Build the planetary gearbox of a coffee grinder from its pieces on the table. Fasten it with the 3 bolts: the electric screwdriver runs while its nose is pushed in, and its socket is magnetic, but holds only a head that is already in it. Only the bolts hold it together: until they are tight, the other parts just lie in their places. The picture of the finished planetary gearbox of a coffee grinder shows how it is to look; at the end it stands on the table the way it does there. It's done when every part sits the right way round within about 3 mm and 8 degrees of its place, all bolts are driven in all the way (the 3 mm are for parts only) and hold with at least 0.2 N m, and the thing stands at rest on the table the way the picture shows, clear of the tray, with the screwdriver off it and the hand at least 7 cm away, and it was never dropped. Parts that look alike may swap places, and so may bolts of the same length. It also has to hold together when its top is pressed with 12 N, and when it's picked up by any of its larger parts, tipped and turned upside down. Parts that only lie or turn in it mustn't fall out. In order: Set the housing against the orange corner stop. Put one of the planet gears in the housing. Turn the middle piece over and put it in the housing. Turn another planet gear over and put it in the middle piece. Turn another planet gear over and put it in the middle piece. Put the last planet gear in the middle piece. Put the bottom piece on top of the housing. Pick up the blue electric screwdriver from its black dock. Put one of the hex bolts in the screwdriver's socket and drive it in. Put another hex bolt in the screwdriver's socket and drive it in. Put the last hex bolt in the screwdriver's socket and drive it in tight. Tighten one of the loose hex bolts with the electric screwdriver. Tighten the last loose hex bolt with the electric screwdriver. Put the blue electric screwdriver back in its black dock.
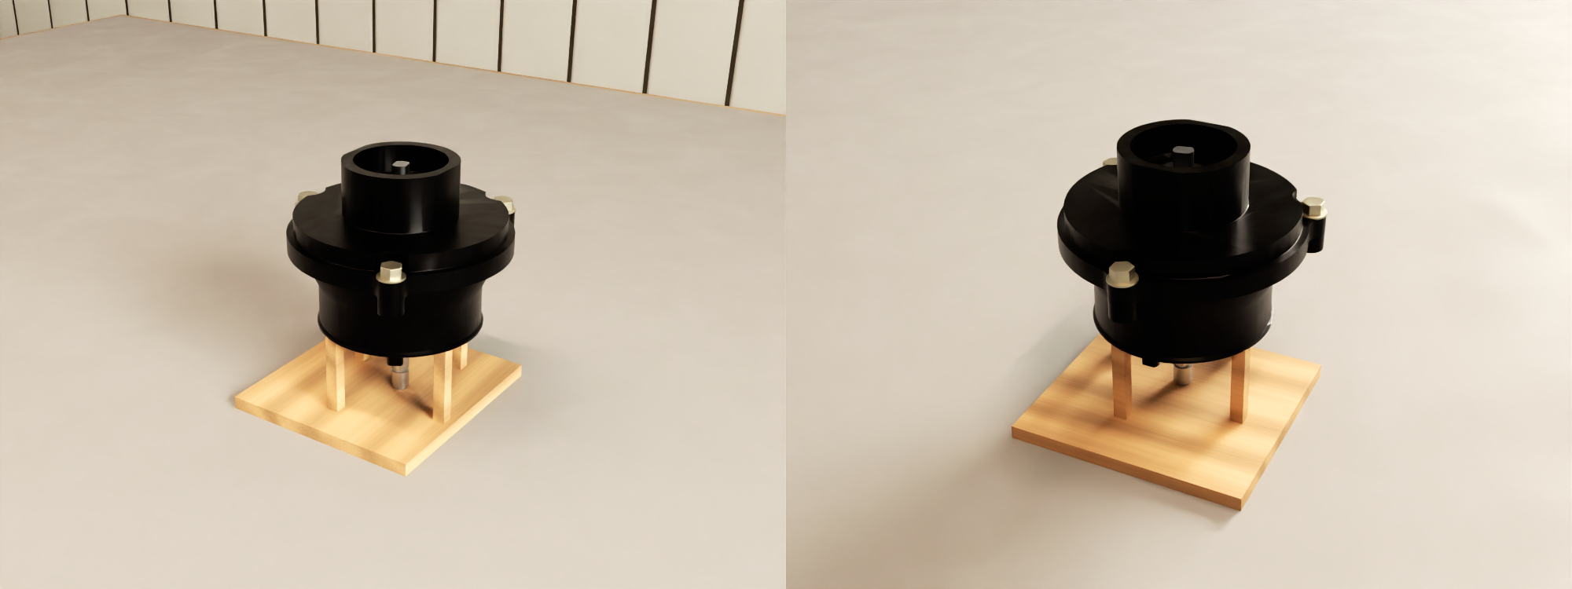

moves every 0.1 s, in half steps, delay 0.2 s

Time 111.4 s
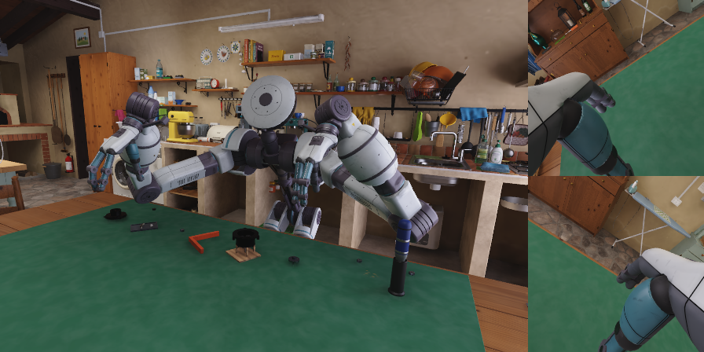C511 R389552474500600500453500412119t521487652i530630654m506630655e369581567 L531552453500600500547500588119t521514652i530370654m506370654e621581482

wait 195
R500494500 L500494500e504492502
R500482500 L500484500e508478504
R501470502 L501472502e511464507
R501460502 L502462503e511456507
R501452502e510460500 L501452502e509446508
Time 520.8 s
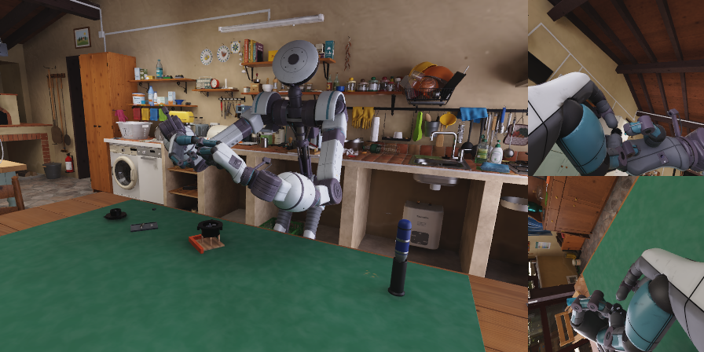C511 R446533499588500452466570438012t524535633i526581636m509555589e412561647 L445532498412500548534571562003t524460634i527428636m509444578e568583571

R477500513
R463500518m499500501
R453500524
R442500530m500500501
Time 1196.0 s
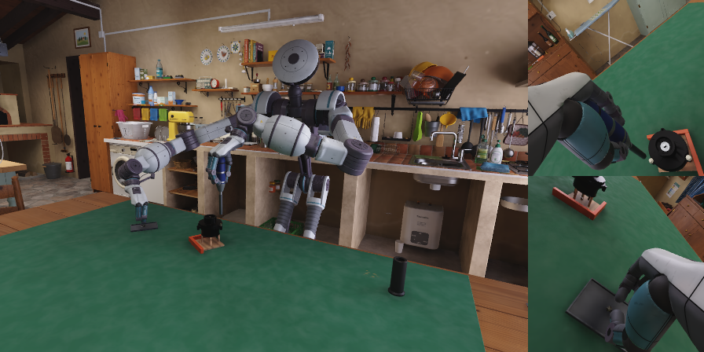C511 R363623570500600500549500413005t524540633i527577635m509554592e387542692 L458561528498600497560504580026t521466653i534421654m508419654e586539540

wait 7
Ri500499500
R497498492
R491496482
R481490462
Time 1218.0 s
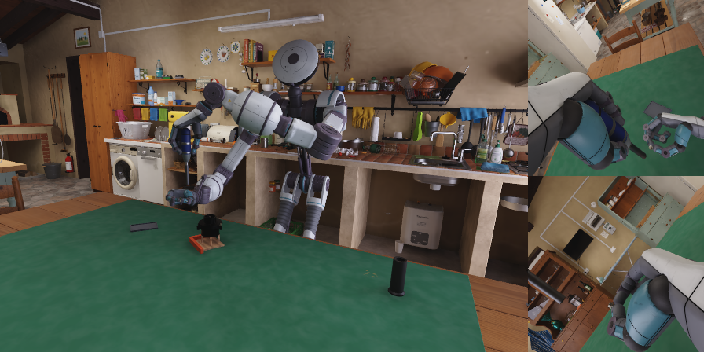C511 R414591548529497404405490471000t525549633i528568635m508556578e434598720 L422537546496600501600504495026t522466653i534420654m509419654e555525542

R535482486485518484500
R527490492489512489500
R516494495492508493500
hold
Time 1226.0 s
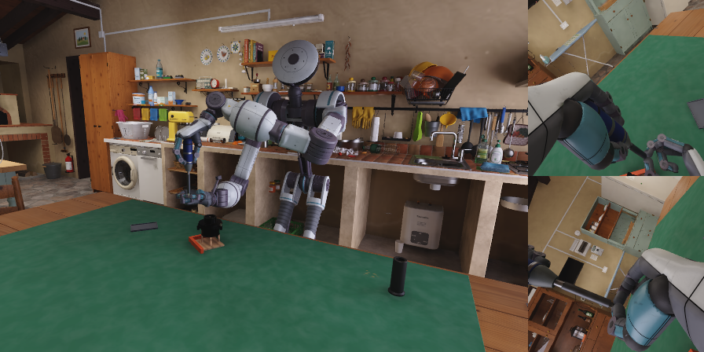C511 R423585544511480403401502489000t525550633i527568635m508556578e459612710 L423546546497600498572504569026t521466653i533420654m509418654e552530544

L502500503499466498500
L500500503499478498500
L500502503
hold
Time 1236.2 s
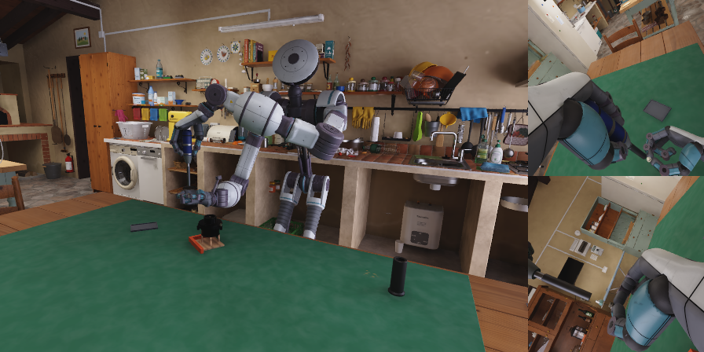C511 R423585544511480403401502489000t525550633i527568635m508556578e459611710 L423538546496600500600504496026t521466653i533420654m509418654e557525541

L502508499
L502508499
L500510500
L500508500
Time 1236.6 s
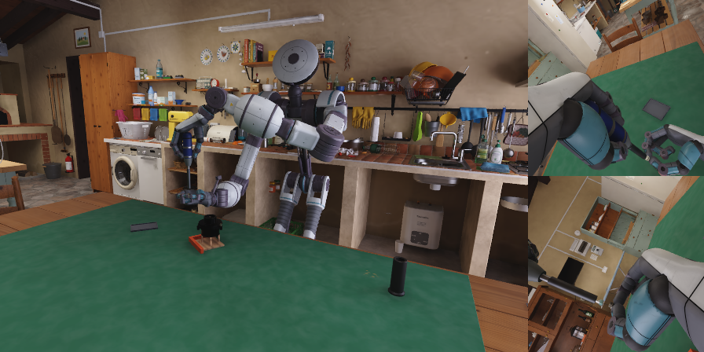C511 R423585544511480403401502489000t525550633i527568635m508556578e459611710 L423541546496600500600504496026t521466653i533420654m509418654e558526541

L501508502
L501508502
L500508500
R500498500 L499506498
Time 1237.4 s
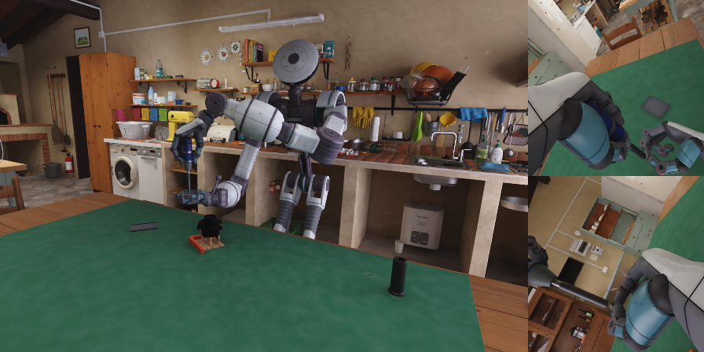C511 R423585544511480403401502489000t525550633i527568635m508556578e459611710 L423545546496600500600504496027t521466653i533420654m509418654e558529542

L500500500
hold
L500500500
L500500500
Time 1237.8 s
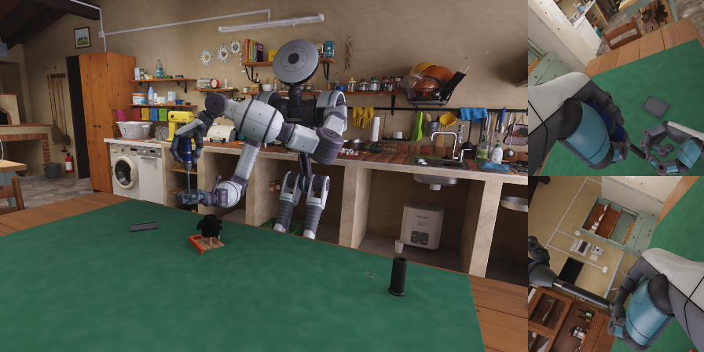C511 R423585544511480403401502489000t525550633i527568635m508556578e459611710 L423546546496600500600504496027t521466653i533420654m509418654e558529542

L500502500
L500496500
hold
hold
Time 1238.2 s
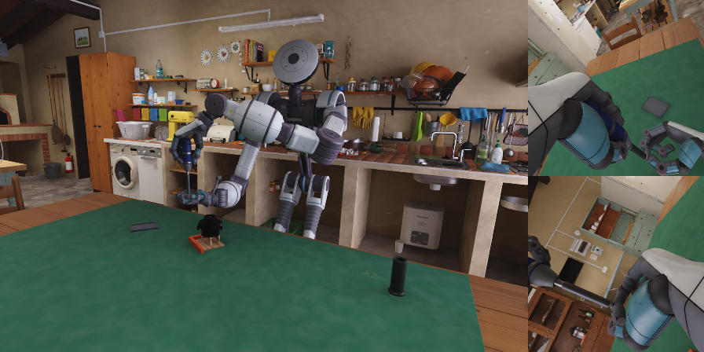C511 R423585544511480403401502489000t525550633i527568635m508556578e459611710 L423546546496600500600504496026t521466653i533420654m509418654e558529542

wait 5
Li499512496
hold
hold
L501498502i498511497
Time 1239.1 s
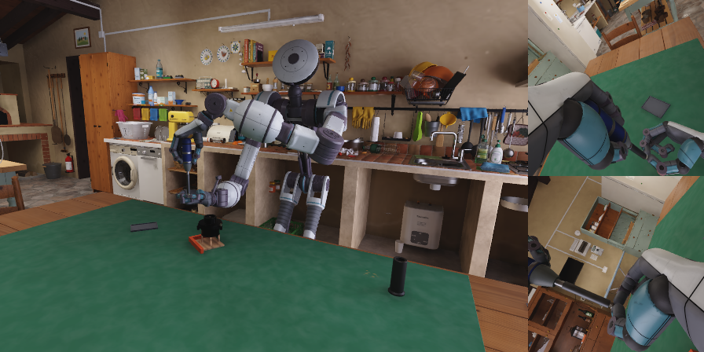C511 R423585544511480403401502489000t525550633i527568635m508556578e459611710 L423546546496600500600504496026t521466653i533420654m509418654e558529542

L501500502
hold
L502500499
hold
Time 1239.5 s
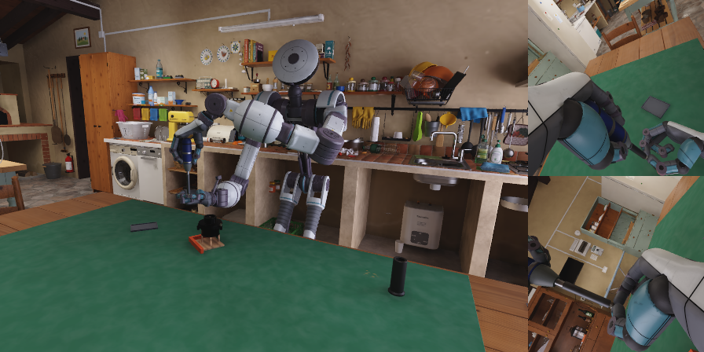C511 R423585544511480403401502489000t525550633i527568635m508556578e459611710 L423546546496600500600504496026t521466653i534420654m509418654e558529542

L500498500
Rt499504497
hold
hold
hold
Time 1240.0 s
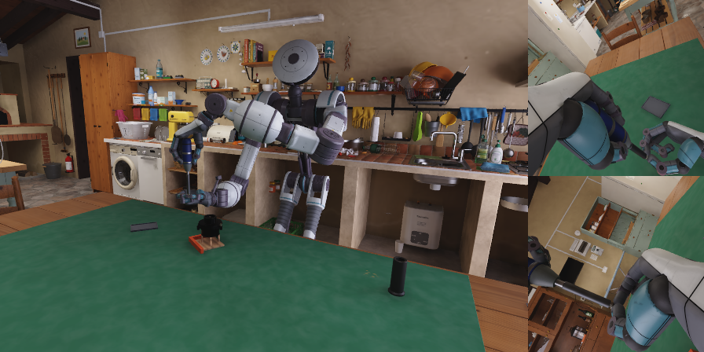C511 R423585544511480403401502489000t525549633i528568635m508556578e459611710 L423546546496600500600504496026t521466653i534420654m509418654e558529542

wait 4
Rt501504498
hold
L500498500500496500500
Ri501495498 L500498500500482500500
L500500500500468500500
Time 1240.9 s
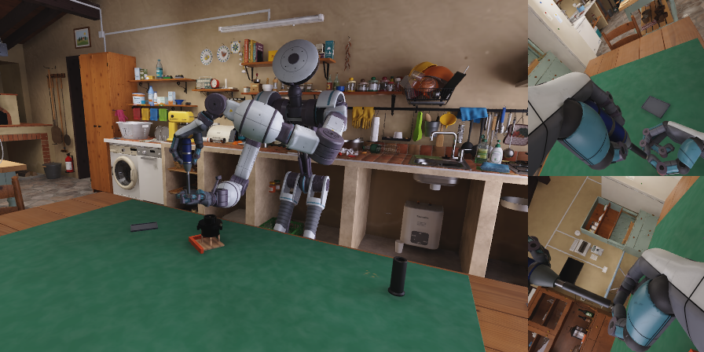C511 R423585544511480403401502489000t524549633i528568635m508556578e459611710 L423546546496600500600504496026t521466653i534420654m509418654e558529542

L500500503500464500500
L500502503500462500500
L498502501500462500500
L498502501498462501500
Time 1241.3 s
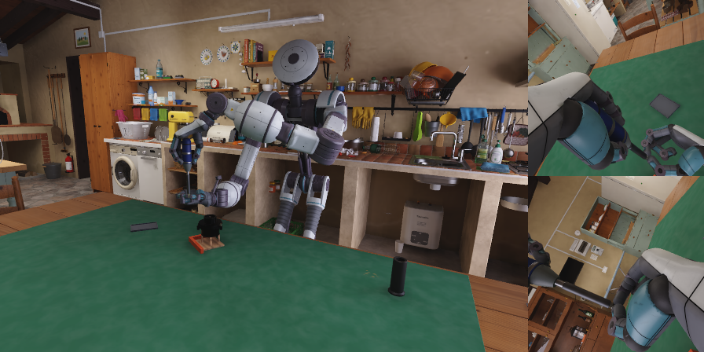C511 R423585544511480403401502489000t524549633i528568635m508556578e459611710 L423546546496600500599504515026t521466653i534420654m509418654e558529542

Ri501495497 L500500500498464501500t503473491
L503500498500464500500
L501500502499462498500e484494502
L499502506499462498500
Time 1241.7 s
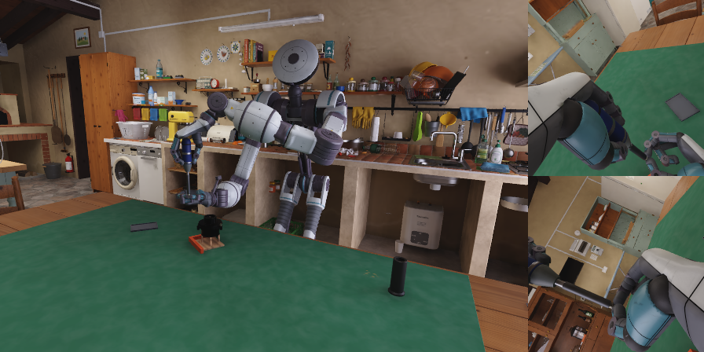C511 R423586544511480403401502489000t524549633i528568635m508556578e459612710 L423546545496600499591504542026t521466653i534420654m509418654e557530543

Rt501505498 L496502505499464498500
L497500502499464498500
L497500500499462498500
L499502498500462500500
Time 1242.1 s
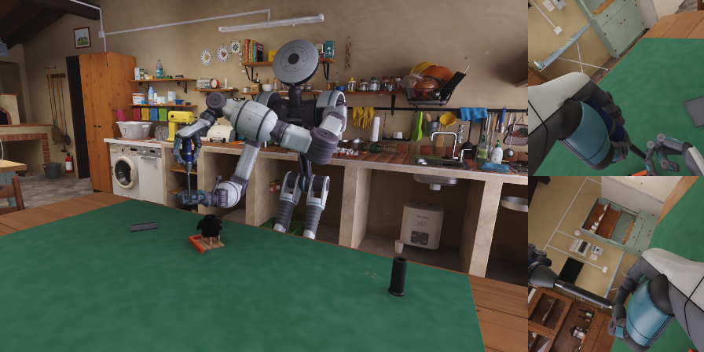C511 R423585544511480403401502489000t524549633i528568635m508556578e459612710 L423546546497600498576504565026t521466653i534420654m509418654e553529544

L502502499500462500500e470494510
L501502502499468498500
L500500503499482498500
L498502504499494498500
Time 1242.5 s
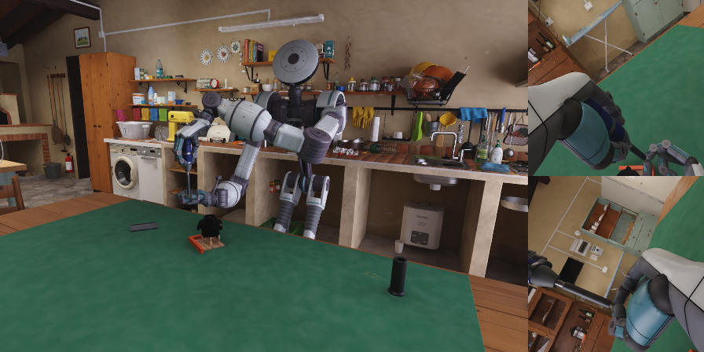C511 R423585544511480403401502489000t524550633i528568635m508556578e459612710 L422546545497600498555503583026t521466653i534420654m509418654e547529546

Rt501504498
hold
hold
hold
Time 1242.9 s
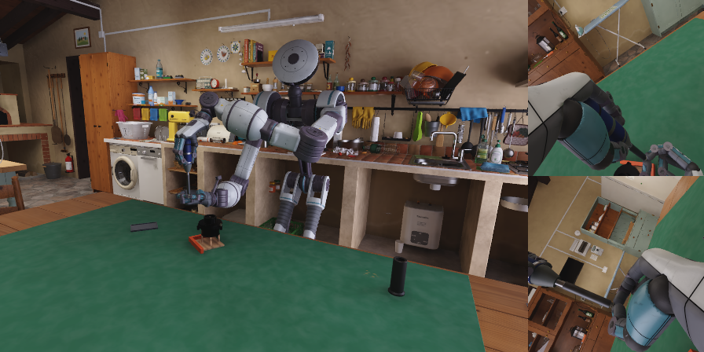C511 R423585544511480403401502489000t524550633i528568635m508556578e459612710 L422546546498600497548504588026t522466653i534420654m509418654e544528547

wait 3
Li497512496
hold
L503500500500508500500
L504500499500522500500
Rt501502500i501496498m500500501 L503500500500532500500
Rm500499503 L501500502501536502500
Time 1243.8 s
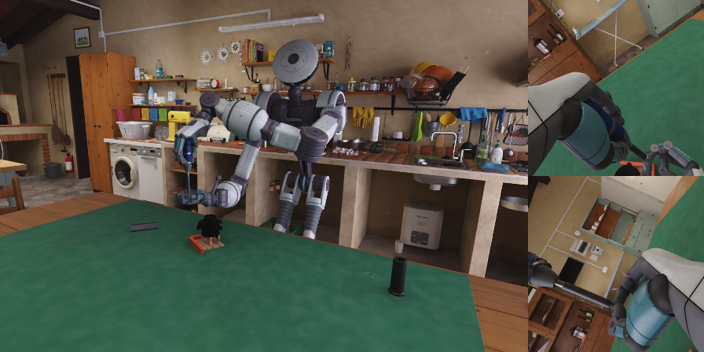C511 R423585544511480403401502489000t524550633i528568635m508556578e459612710 L422546546498600497550504587026t521466653i533420654m509418654e545528547

Rm500499504 L500500503501538502500e531500488
L496500501500538500500
Rm500500502 L496500498500538500500
L502500496501538502500
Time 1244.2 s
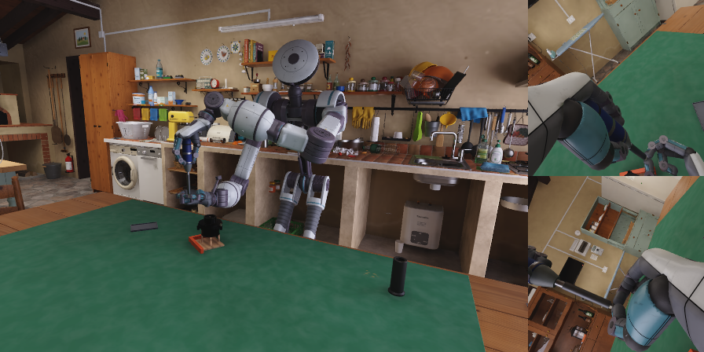C511 R423585544511480403401502489000t524550633i528568635m508555582e459612710 L422546546498600497573504569026t522466653i533420654m509418654e551529544

Rt501503498i501495497 L505500496501538502500
Rm500500499 L506496501500538503500
Rt500504498 L502496503501538502500e521498494
Rt500505498m500500498 L499496506501538502500
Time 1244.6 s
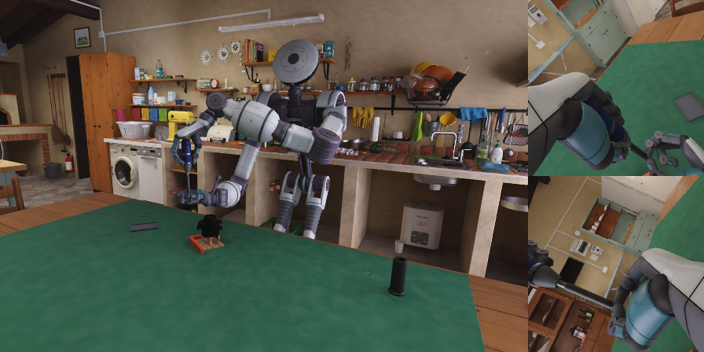C511 R423585544511480403401502489000t525549633i528568635m508555583e459612710 L422547545497600498589503546026t522466653i533420654m509418654e555529543

Ri500494497m500500498 L497496500501538502500
Ri501494497m500500498 L499498496501536502500t501473492
Rm500501498 L501496494501536502500
L503494500500538500500m499515493
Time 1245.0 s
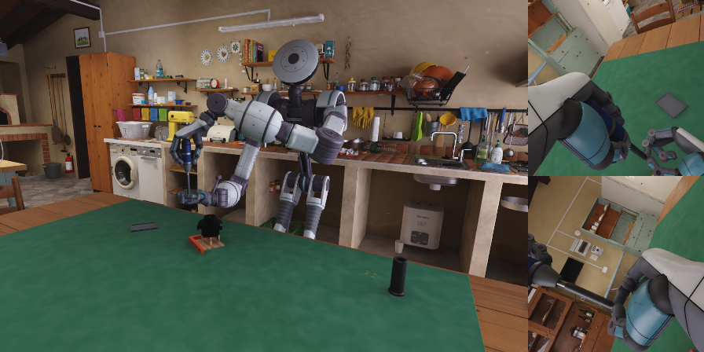C511 R423585544511480403401502489000t525549633i527568635m508555581e459611710 L422547546496600499598504519026t522466653i533420654m509418654e558529542

L502496503500532500500
L500496503
hold
hold
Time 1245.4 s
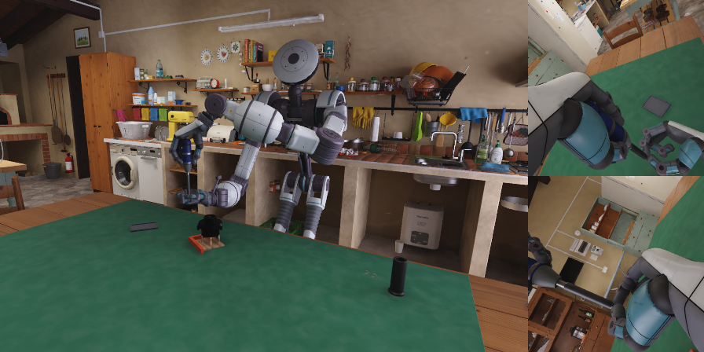C511 R423585544511480403401502489000t525549633i528568636m508556579e459611710 L423547546496600500600504496026t521466653i533420654m509419654e558529542

L502496499501500502500
hold
hold
Rt501505498
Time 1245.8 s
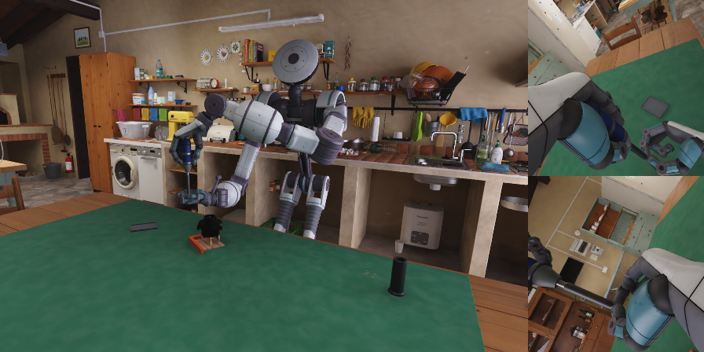C511 R423585544511480403401502489000t525549633i528568636m508556579e459611710 L423547546496600501600504495026t521466653i533420654m509419654e558529542

hold
hold
Lm500515494
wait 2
L501494502
Li499511497
L500492500
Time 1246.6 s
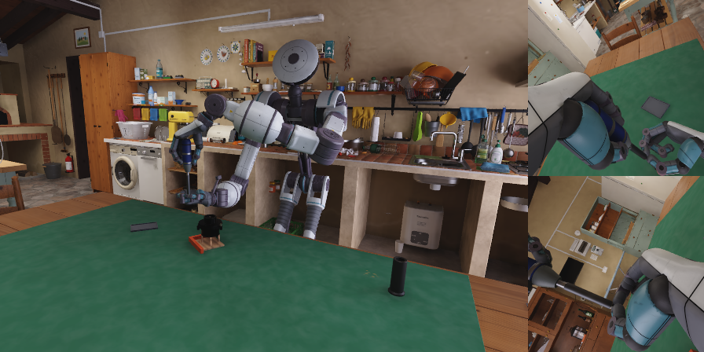C511 R423585544511480403401502489000t525550633i528568636m508556579e459611710 L423547545496600501600504495026t521466653i533420654m509419654e558529542

hold
Lt501473491
hold
Ri501494496
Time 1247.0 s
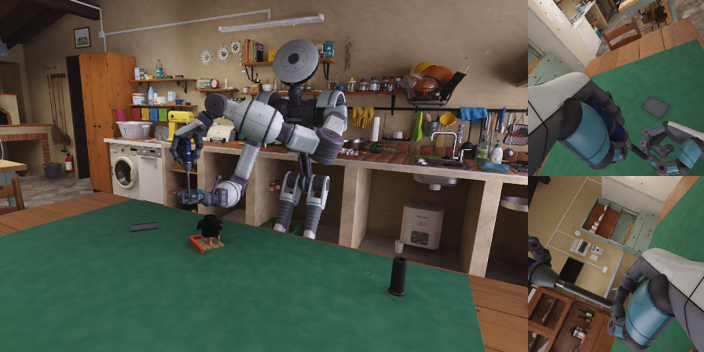C511 R423585544511480403401502489000t525549633i528568636m508556579e459611710 L423546546496600501600504495026t521466653i534420654m509418654e558529542

hold
hold
hold
hold
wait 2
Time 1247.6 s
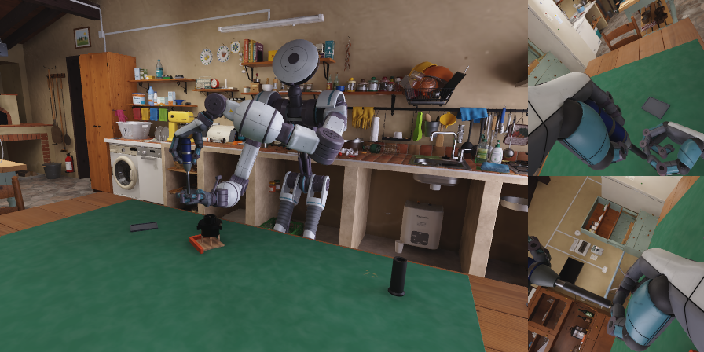C511 R423585544511480403401502489000t525549633i528568636m508556579e459611710 L423546546496600501600504495026t521466653i534420654m509418654e558529542

Rt500502499i500497498
Rt500499500i500501500
hold
Ri500501500
Rt500498500i500501500
Rt500498500i500502500
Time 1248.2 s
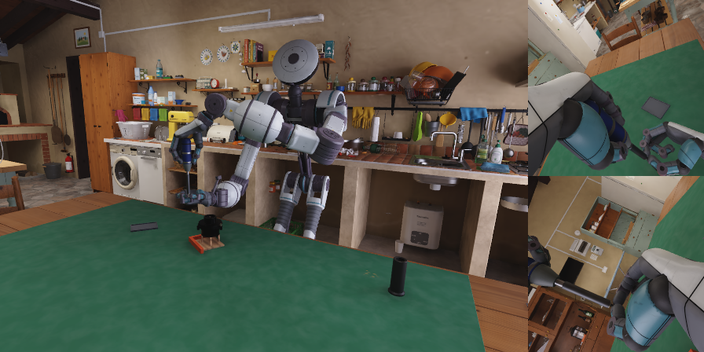C511 R423585544511480403401502489000t525549633i528569636m508556579e459611710 L423546546496600501600504495026t521466653i534420654m509418654e558529542

Rt500497500i500502500
Rm500499504
Rt499499500i499501500m500500507
Rm500500507
Rm500500507
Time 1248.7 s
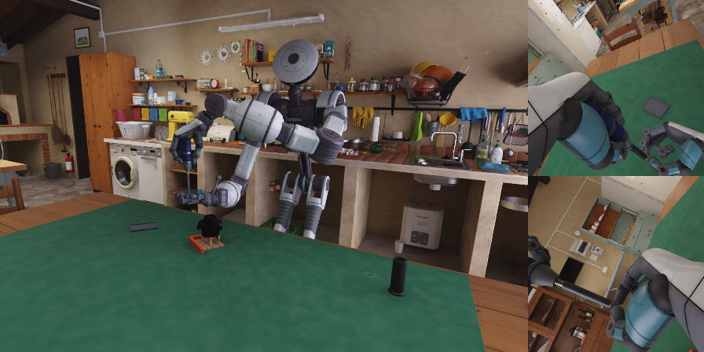C511 R423585544511480403401502489000t525546634i528571636m508556581e459611710 L423546546496600501600504495026t521466653i534420654m509418654e558529542

Rm500498505
Rm500499505
Rm500499504
hold
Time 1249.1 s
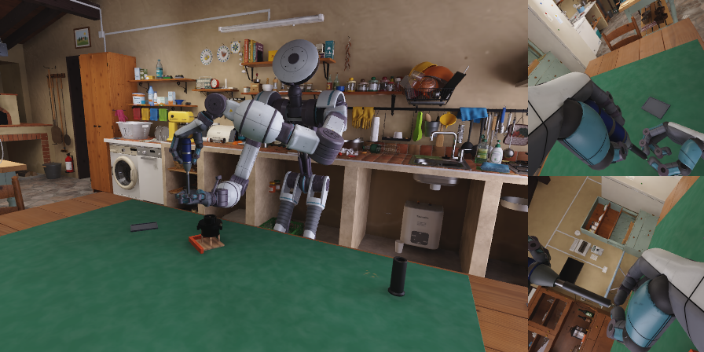C511 R423585544511480403401502489000t524546634i527571636m508555589e459611710 L423546546496600501600504495026t521466653i534420654m509418654e558529542

hold
hold
Lt502473491
hold
hold
Li498512496
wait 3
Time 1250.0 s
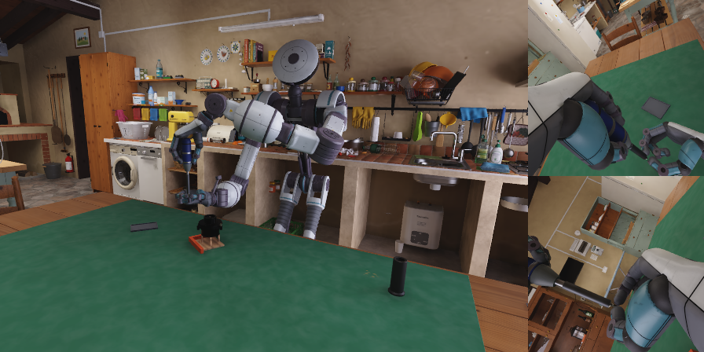C511 R423585544511480403401502489000t524546634i527571636m508554593e459611710 L423546546496600501600504495026t521466653i534420654m509418654e558529542

Li497511497
hold
hold
hold
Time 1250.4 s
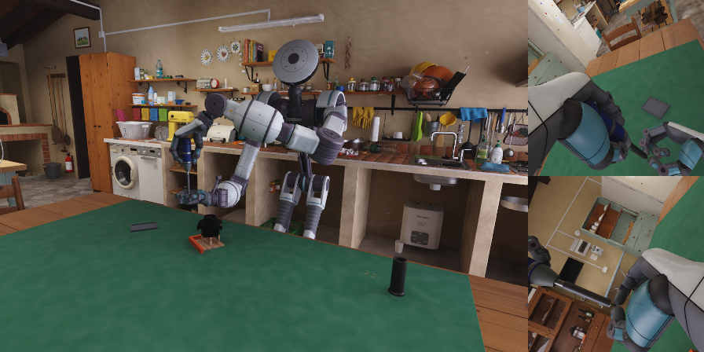C511 R423585544511480403401502489000t524546634i527571636m508554593e459611710 L423546546496600501600504495026t521466653i534420654m509418654e558529542

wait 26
Lt502473492
hold
hold
hold
hold
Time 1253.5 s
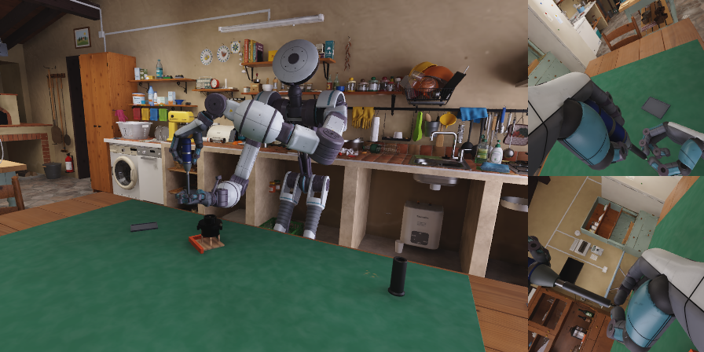C511 R423585544511480403401502489000t524546634i527571636m508554593e459611710 L423546546496600501600504495026t521466653i533420654m509418654e558529542

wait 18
Li499511496
hold
hold
hold
hold
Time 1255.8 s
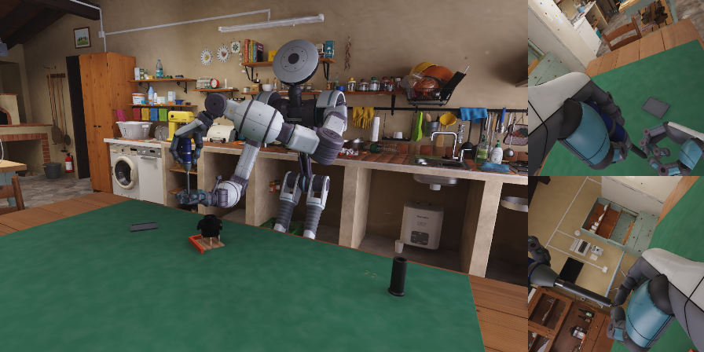C511 R423585544511480403401502489000t524546634i527571636m508554593e459611710 L423546546496600501600504495026t521466653i534421654m509418654e558529542

hold
hold
Lt503473491
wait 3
Lt502473492m499516493
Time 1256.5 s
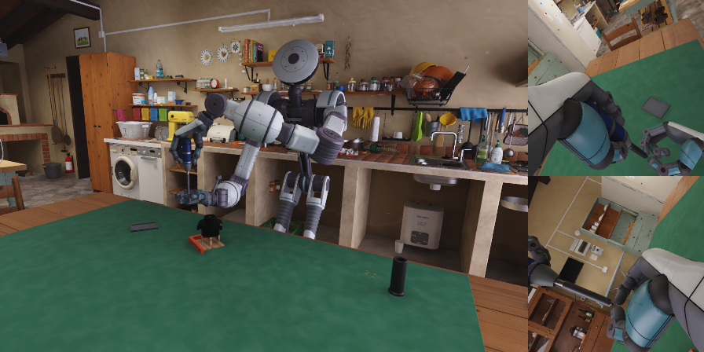C511 R423585544511480403401502489000t524546634i527571636m508554593e459611710 L423546546496600501600504495026t522466653i534421654m509418654e558529542

hold
hold
hold
hold
hold
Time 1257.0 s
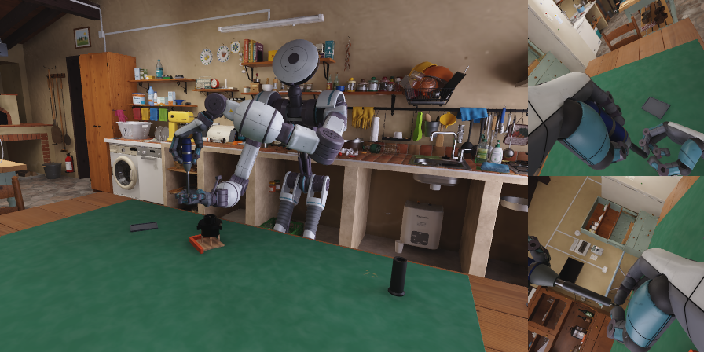C511 R423585544511480403401502489000t524546634i527571636m508554593e459611710 L423546546496600501600504495026t522466653i534421654m509419654e558529542

hold
Re522508496
Re541514494
Re547514492
Re541512491
R501502502 L500494500
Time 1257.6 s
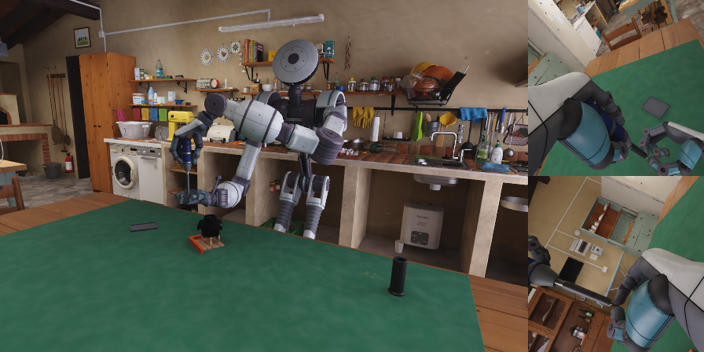C511 R423585544511480403401502489000t524546634i527571636m508554593e463613709 L423546546496600501600504495026t522466653i534421654m509419654e558529542

L500492500
L500484500
L501482502
L501476502m499515494e496480495
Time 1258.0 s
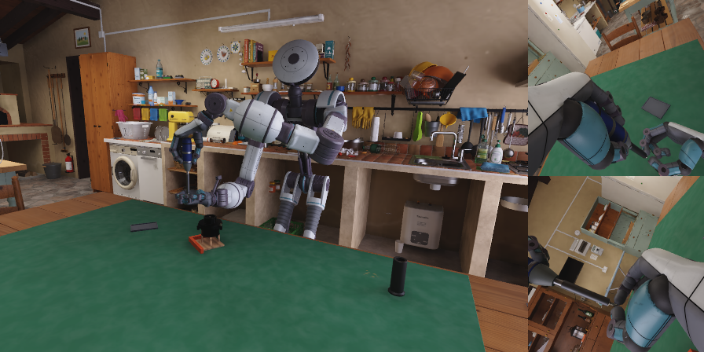C511 R423585544511480403401502489000t524546634i527571636m508554593e468614708 L423546545496600501600504495026t522466653i534421654m509419654e558529542

L500470500t502472491
L499458498499498498500
R500500500 L502450496500496500500
L507450489500490500500
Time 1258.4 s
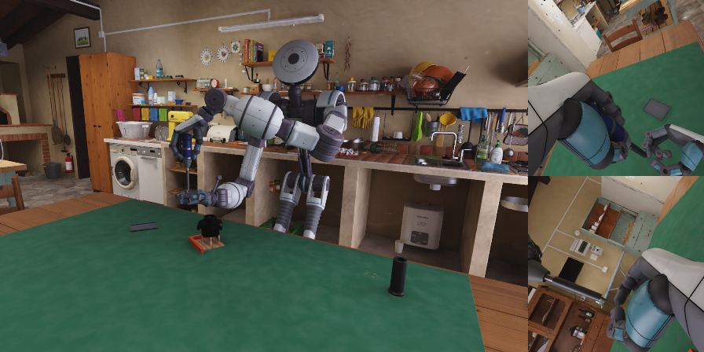C511 R423585544511480403401502489000t524546634i527571636m508554593e468614708 L423541545496600500600504495026t522467653i534421654m509419654e557526541

R496498501500498503500 L514460479500482500500
R487490503499496506500 L521476468500474500500
R475480504500492510500 L522494457502468499500
R458468505501486517500 L523504454502464499500
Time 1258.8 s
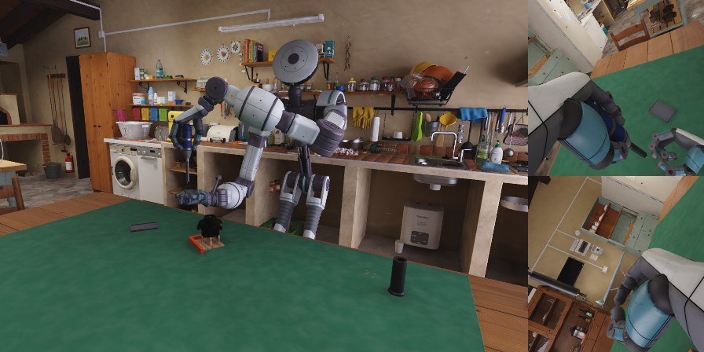C511 R423585544511480403401502489000t524546634i527571636m508554593e468614708 L423532544496600500600504501026t522466653i534421654m509419654e557521540

R444456506501480524500 L522506460499464498500
R441450508499478528500 L524506459499464498500e525492493
R445452507501478527500 L524510459499464498500
R455464504504480528500 L523520462500470500500
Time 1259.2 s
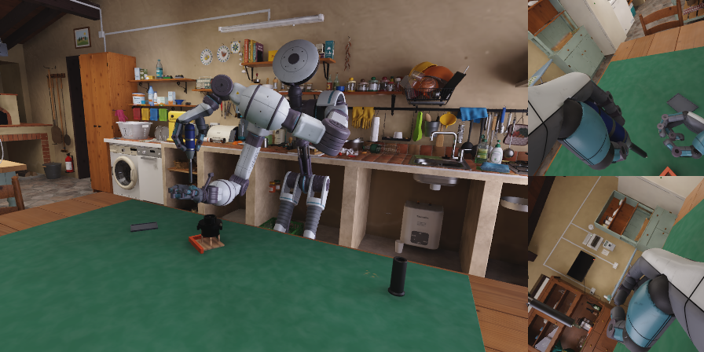C511 R415579545523482404403490479000t524546634i527571636m508554593e457611710 L429532534497600500596503528026t522466653i534421654m509419654e562520539

R460462503504480528500 L520538470500476500500
R466472501504480528500 L509562483499486498500
R466470501504480528500 L504580495497492500500
R468476502506480528500 L501586502e516542508
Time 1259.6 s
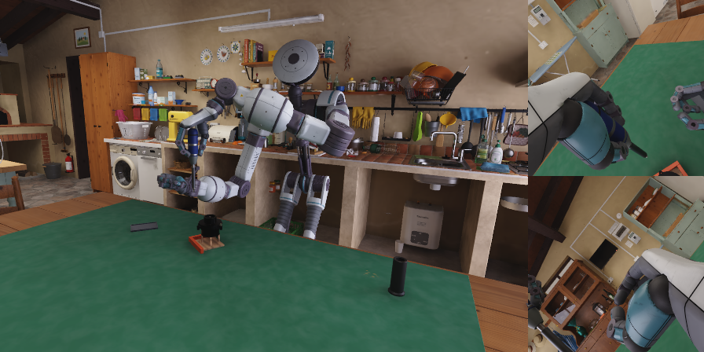C511 R406571546540491409411471464000t524546634i527571636m508554593e460612702 L434537526497600500587503549026t522466653i534421654m509419654e567521538

R471474502508482529500 L503582500
R476478501508482529500 L503568500
R480484500509482528500 L503556500
R479486499509484528500 L500532500
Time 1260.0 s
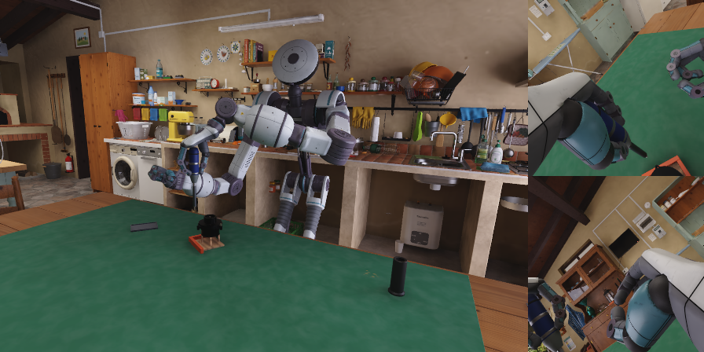C511 R400566547553505416425456450000t524546634i527571636m508554593e447607698 L434555525497600499585503552026t522466653i534421654m509419654e570530540

R480490500511484527500 L498516501
R480490500512486529500
R480492500512486529500 L501500502
R482494499513486530500 Lt501472491
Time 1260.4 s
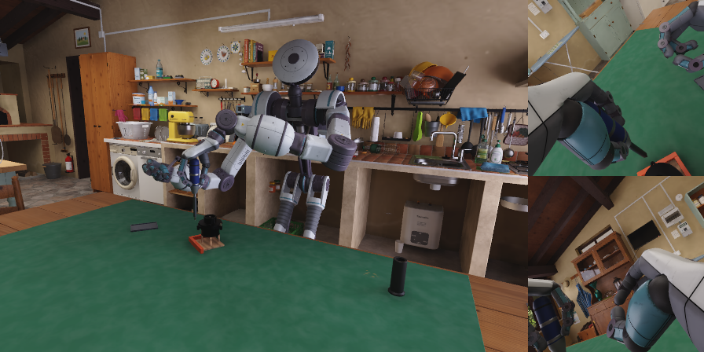C511 R397564547560520422440447440000t524546634i527571636m508554593e434599696 L434563525497600499585503552026t522466653i534421654m509419654e571535541

R483496498515488529500
R483496498516488528500
R483498498516490528500 Li498510497
R485498497518490529500
